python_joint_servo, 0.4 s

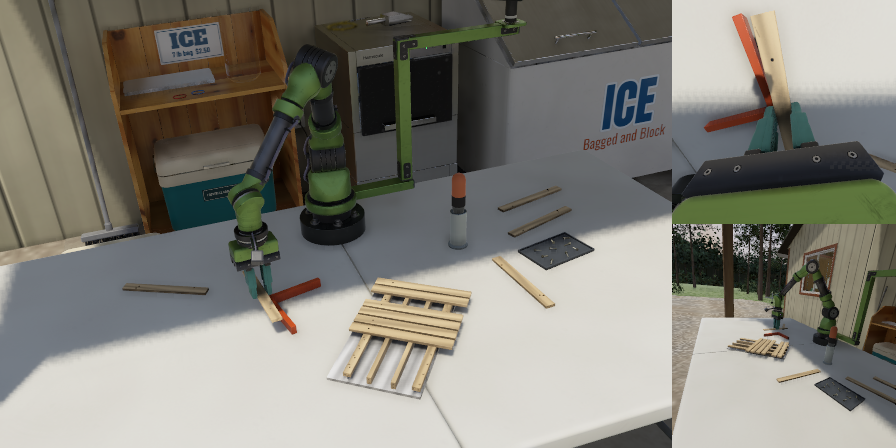R joints 10 27 -36 117 11 50 98, 279 -239 814, 0 0 -100, 14 -99 0, 22. Camera 1477 -346 1622, -85 20 -49, 27 96 -8
arm.servo_j([0.172, 0.476, -0.633, 2.041, 0.186, 0.868, 1.715])
arm.gripper.move(0.022)

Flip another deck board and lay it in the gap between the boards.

arm.servo_j([0.129, 0.389, -0.499, 2.069, 0.037, 0.869, 1.357])
arm.gripper.move(0.020)
